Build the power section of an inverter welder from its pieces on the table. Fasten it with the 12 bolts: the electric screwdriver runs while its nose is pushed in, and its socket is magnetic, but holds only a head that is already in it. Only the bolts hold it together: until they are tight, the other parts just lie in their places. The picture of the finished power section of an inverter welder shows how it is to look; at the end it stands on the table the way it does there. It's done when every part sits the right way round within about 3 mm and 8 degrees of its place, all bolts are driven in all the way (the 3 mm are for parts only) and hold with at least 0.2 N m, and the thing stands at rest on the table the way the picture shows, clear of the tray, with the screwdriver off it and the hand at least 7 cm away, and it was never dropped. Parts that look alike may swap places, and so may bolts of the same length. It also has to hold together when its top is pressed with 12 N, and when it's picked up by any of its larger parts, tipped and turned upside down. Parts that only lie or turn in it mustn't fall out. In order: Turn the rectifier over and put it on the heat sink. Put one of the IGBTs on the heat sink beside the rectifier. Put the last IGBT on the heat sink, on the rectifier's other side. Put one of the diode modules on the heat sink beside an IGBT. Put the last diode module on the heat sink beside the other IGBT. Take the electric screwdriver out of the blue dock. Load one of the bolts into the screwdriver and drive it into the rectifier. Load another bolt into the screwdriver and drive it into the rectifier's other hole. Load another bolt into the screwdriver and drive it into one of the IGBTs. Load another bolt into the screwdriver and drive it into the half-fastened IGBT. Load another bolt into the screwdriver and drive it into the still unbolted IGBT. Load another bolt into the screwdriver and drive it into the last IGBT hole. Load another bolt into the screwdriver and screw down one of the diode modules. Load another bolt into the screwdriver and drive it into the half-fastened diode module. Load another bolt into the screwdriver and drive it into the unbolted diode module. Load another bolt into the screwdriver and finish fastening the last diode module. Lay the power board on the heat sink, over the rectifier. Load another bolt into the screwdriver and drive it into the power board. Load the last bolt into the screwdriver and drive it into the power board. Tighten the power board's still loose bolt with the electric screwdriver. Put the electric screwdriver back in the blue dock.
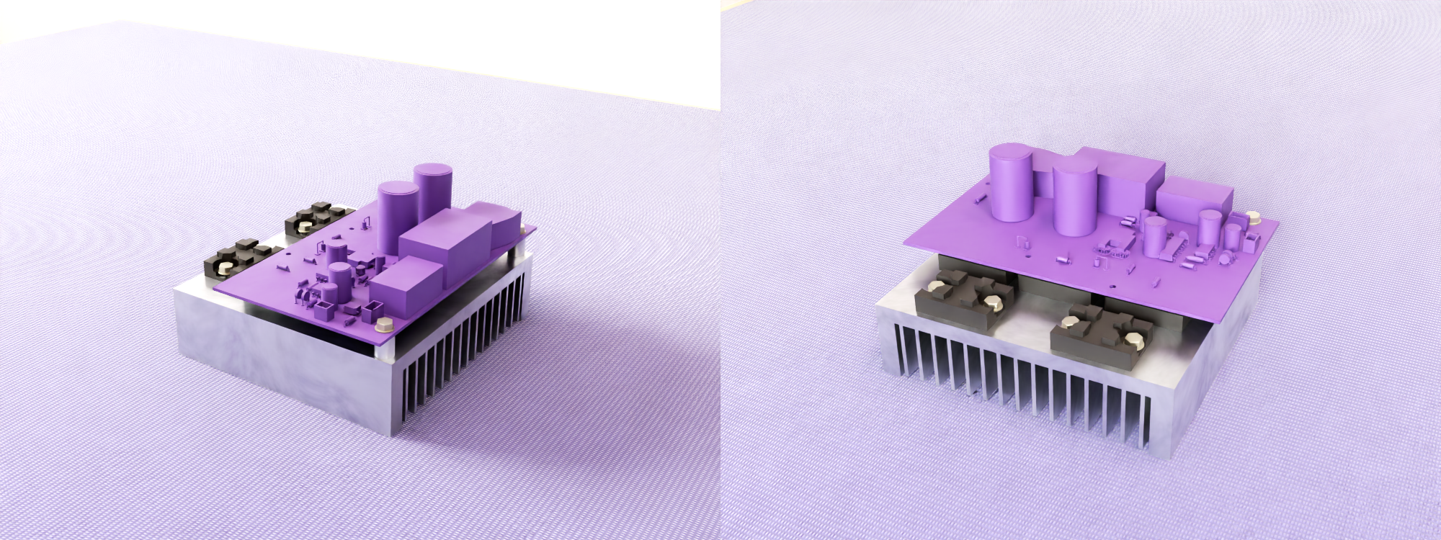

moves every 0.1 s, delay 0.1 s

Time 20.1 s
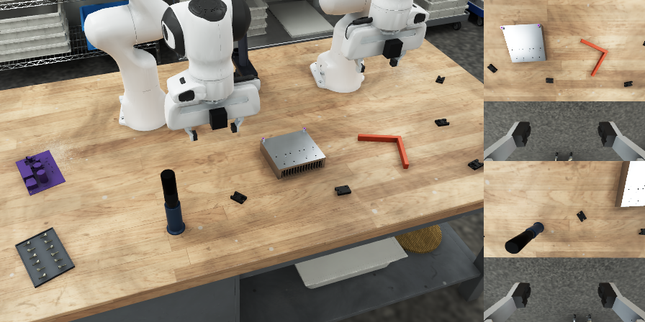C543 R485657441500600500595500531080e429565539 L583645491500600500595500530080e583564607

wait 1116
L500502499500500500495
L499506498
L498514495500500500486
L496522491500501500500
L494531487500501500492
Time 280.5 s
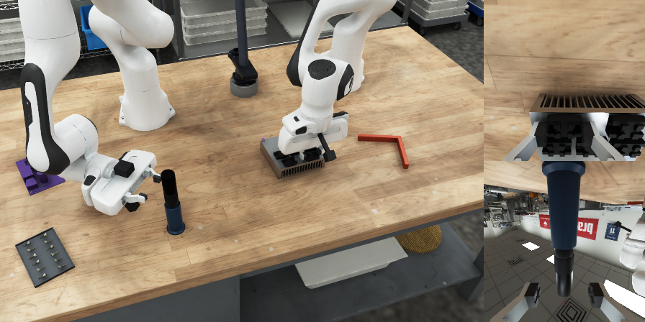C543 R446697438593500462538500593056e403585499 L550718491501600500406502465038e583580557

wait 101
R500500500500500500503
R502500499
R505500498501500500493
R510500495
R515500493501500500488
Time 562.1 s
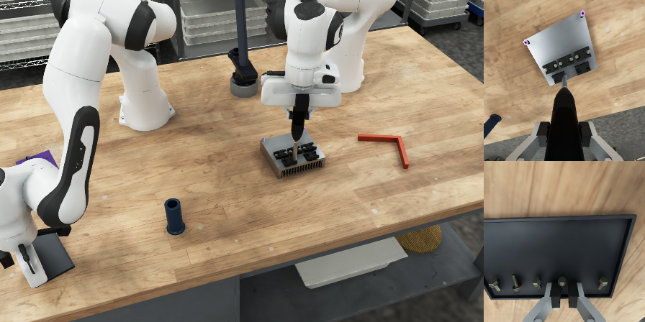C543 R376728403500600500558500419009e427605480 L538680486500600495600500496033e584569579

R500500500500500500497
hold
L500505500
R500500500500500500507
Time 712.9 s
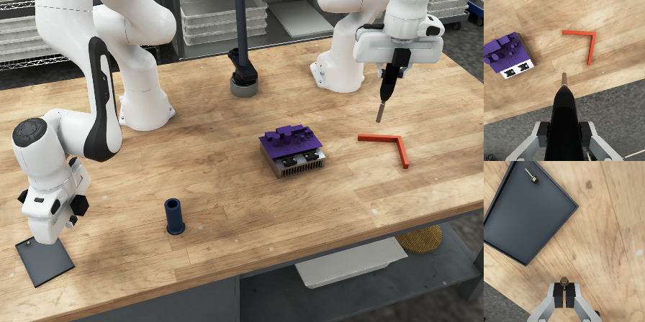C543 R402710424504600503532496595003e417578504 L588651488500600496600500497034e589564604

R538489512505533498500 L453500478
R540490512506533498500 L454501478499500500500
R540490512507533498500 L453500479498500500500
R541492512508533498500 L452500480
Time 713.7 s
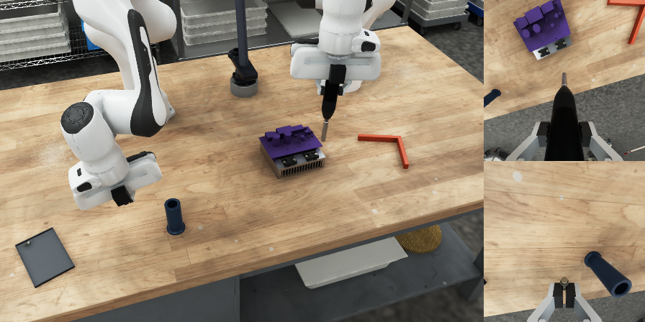C543 R436703435518597515595479524003e426573514 L548652470500600493600500496034e586567583

R547493513513529496500 L467505484
R549494513514527495500 L476507489
R549496514516526495500 L486508493
R549497515517524495500 L492508497
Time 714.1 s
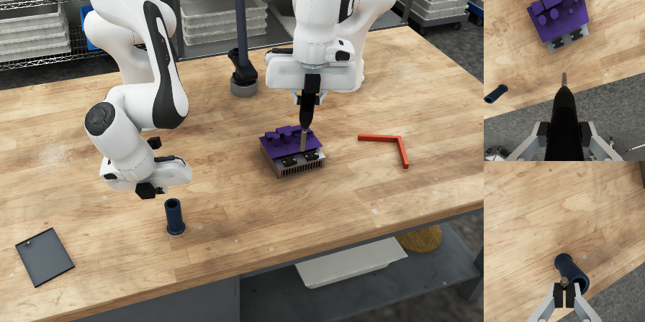C543 R456700441531592524594474478003e430572515 L537655465500600492600500496034e584570575

R549497515518522495500 L497506499
R549497515518519494500 L499503500
R550497514519517493500 L500501500
R551497514519516492500
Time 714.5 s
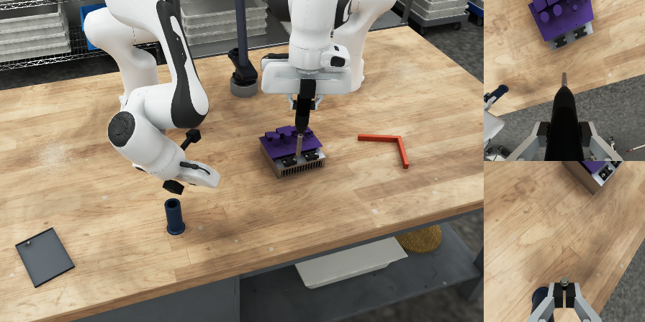C543 R477699447546582535581478445003e434574513 L536657465500600491600500496034e584571574

R551498514520514491500
R550500514520511490500
R549502514520509489500
R549502514519507488500
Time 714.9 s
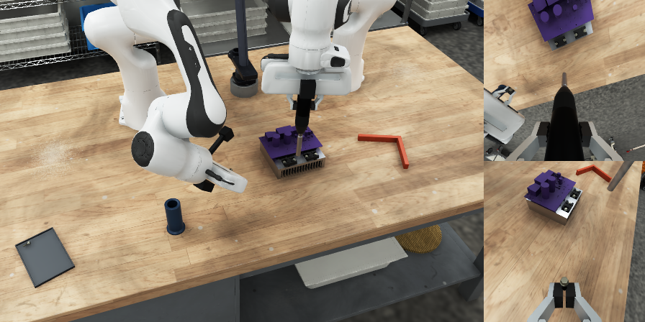C543 R498699453562563546567488427003e438579507 L537657465500600491600500496034e584571574

R549503513519506487500
R549504513519505485500e514524475
R548505514518504484500
R546504514517502484500
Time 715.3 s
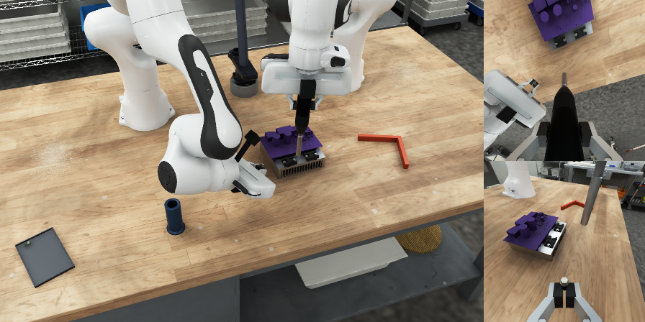C543 R518700460575536555560497420003e443588497 L537657465500600491600500496034e584571574

R542504513514502485500
R536504511511501487500
R527504509507501490500
R519504506504501494500
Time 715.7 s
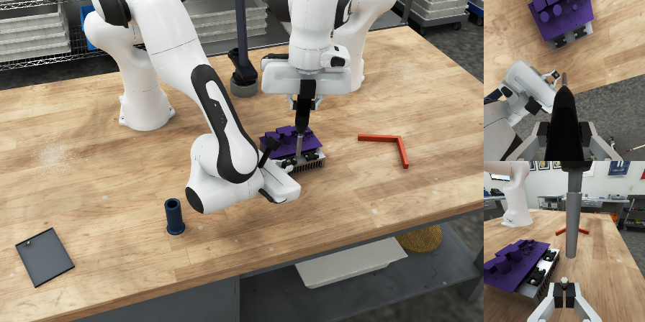C543 R533701464580515559559500420003e446596491 L537657465500600491600500496034e584571574

R511502505502501497500
R506501503
hold
R500501500
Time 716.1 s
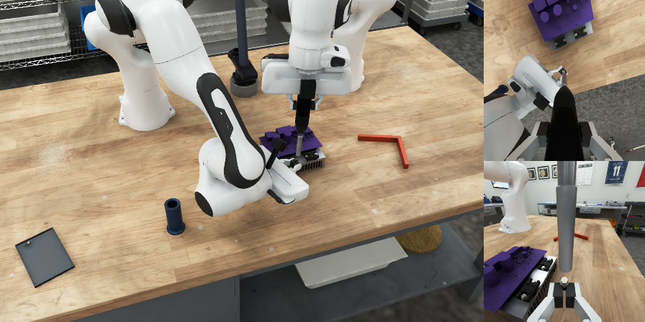C543 R537702466581510558559501419003e448600489 L537657465500600491600500496034e584571574

hold
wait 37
L500501500
L500504500
L500507500
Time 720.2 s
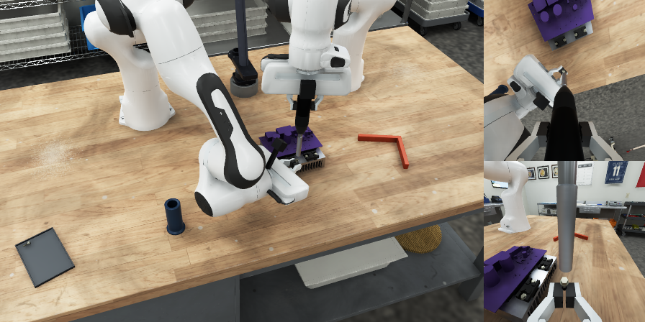C543 R537702466581510558559500419003e448600489 L537658465500600492600500496034e584571573

L500508500
L500507500
L500505500
L500504501
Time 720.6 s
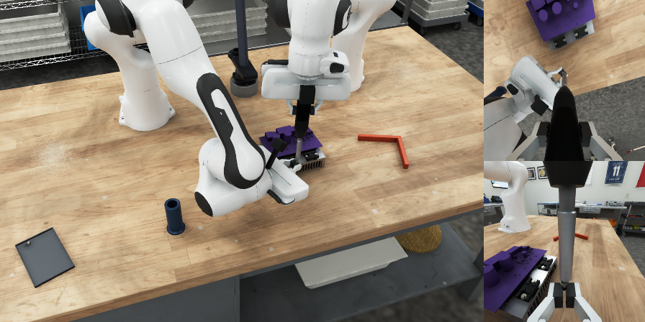C543 R537702466581510558559500419003e448600489 L537661465500600492600500496034e584571572

L499504501
R500499500 L500505501
L500506500
L500507500
